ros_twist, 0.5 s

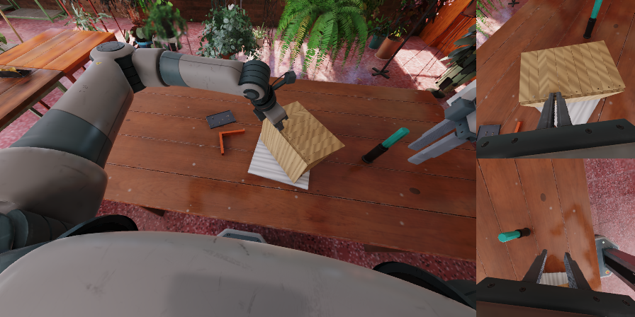R 453 -459 258, 0 0 -100, -93 36 0, 44. L 568 -82 187, 30 -41 -86, -81 -58 0, 6. Base. Camera 123 8 637, 52 8 -85, 15 -99 0

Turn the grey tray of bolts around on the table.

right_twist: {linear: {x: 0.000, y: 0.000, z: 0.000}, angular: {x: 0.00, y: 0.00, z: 0.00}}
right_gripper: {position: 0.044}
left_twist: {linear: {x: -0.001, y: 0.001, z: 0.001}, angular: {x: 0.00, y: 0.00, z: 0.00}}
left_gripper: {position: 0.021}
cmd_vel: {linear: {x: 0.000, y: 0.000}, angular: {z: 0.000}}
